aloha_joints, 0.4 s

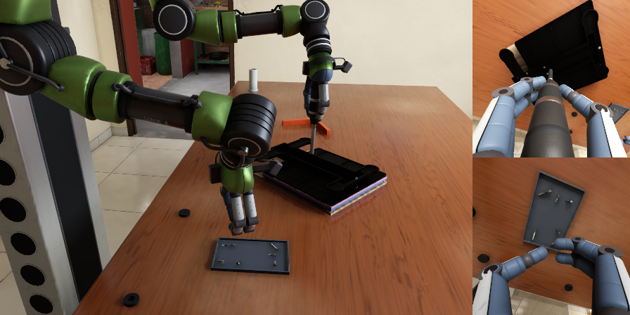R joints -2 -5 84 35 -99 62, 384 -147 80, 0 0 -100, 50 -87 0, 10, tips 0 -14 129, 12 13 131, -12 13 131. L joints 11 7 88 40 -88 99, 525 237 181, 0 0 -100, 33 -94 0, 20, tips 0 19 145, 12 -17 146, -12 -19 146. Torso joints 798. Base. Camera 504 -751 511, -17 89 -42, 98 18 -2
[0.199, 0.121, 1.538, 0.695, -1.543, 1.736, 0.16, 0.000, 0.019, 0.145, 0.012, -0.017, 0.146, -0.012, -0.019, 0.146, -0.035, -0.080, 1.471, 0.615, -1.726, 1.075, 0.08, 0.000, -0.014, 0.129, 0.012, 0.013, 0.131, -0.012, 0.013, 0.131, 0.798, 0.000, 0.000, 0.000]

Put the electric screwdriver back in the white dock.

[0.198, 0.121, 1.541, 0.695, -1.545, 1.738, 0.04, 0.000, -0.012, 0.129, 0.012, 0.004, 0.137, -0.012, 0.008, 0.133, -0.035, -0.081, 1.471, 0.615, -1.726, 1.075, 0.08, 0.000, -0.014, 0.129, 0.012, 0.013, 0.131, -0.012, 0.013, 0.131, 0.798, 0.000, 0.000, 0.000]
